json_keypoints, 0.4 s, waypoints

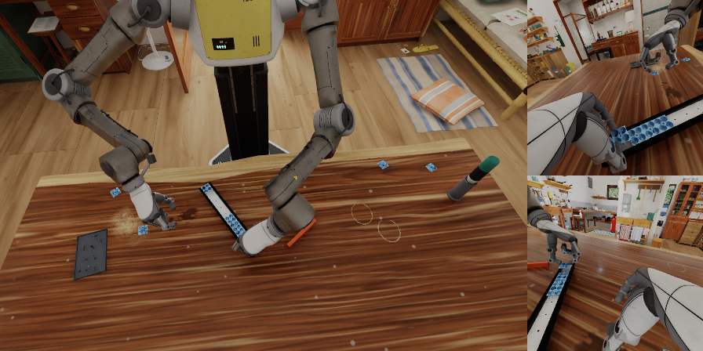R 562 -258 78, -5 47 -88, 100 8 -1, 24, tips 15 22 122, 17 78 124, 7 47 80, -11 43 71. L 662 -33 60, -28 -18 -94, -52 85 -1, 11, tips 17 -31 122, 18 -69 124, 7 -48 72, -11 -45 64. Base. Camera 975 4 869, -56 4 -83, 10 99 -2
{"right": {"points": [567.3, -314.3, 184.3, 539.7, -259.8, 78.7, 583.7, -256.3, 78.2], "thumb": [15.1, 22.3, 121.9], "index": [17.3, 78.4, 123.8], "middle": [6.9, 46.9, 80.1], "ring": [-10.6, 43.3, 71.0]}, "left": {"points": [695.0, -11.3, 173.1, 653.5, -19.9, 59.8, 669.7, -46.5, 60.1], "thumb": [16.5, -31.3, 122.1], "index": [17.9, -69.3, 123.8], "middle": [7.1, -47.9, 71.9], "ring": [-10.7, -45.0, 63.8]}, "base": [0.0, 0.0, 0.000]}

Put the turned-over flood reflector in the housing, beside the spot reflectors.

{"right": {"points": [533.0, -351.2, 180.6, 534.7, -286.5, 77.2, 575.1, -303.1, 76.7], "thumb": [15.7, 22.3, 121.9], "index": [17.3, 78.2, 123.8], "middle": [6.9, 46.9, 79.4], "ring": [-10.6, 43.4, 70.8]}, "left": {"points": [694.9, -11.0, 173.2, 656.4, -24.4, 59.9, 666.8, -41.4, 60.1], "thumb": [15.5, -35.3, 121.2], "index": [18.9, -65.9, 123.1], "middle": [7.1, -48.0, 71.9], "ring": [-10.7, -44.5, 63.6]}, "base": [-0.1, 0.0, 0.000]}
